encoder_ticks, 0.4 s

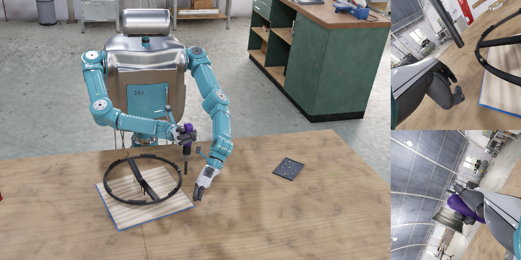R joints 81 1 -78 62 132 40 35, 717 108 356, 46 80 38, 88 -48 -3, 0, tips 64 97 78, 21 30 78, 5 27 65. L joints 81 9 -61 28 88 -43 -27, 736 100 70, 5 -24 -97, -84 52 -17, 4, tips 18 -33 107, 18 -61 108, 7 -43 74. Torso joints 237. Base. Camera 1861 -235 1093, -82 23 -52, 24 97 5
2971,2057,1161,2755,3549,2508,2445,0,64,97,78,21,30,78,5,27,65,2966,2153,1355,2369,3050,1554,1736,4,18,-33,107,18,-61,108,7,-43,74,237,0,0,2048

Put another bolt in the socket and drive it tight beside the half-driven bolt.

2972,2061,1162,2761,3556,2508,2439,0,64,95,80,22,31,66,6,33,57,2966,2154,1353,2373,3047,1555,1741,4,18,-33,107,18,-61,108,7,-43,73,237,-2,95,2048
